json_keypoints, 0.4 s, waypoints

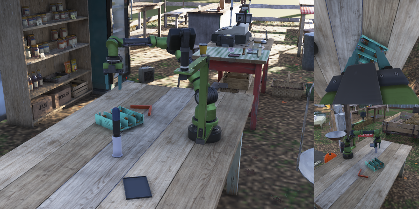R 455 98 244, -2 9 -100, 97 25 0, 54. Camera -346 1702 771, 32 -89 -33, -94 -34 1
{"arm": {"points": [457.8, 86.5, 363.6, 419.4, 88.6, 244.1, 490.7, 106.8, 244.1]}}

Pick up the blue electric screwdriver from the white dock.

{"arm": {"points": [406.1, 159.6, 390.3, 373.1, 184.8, 271.9, 445.1, 170.0, 271.4]}}
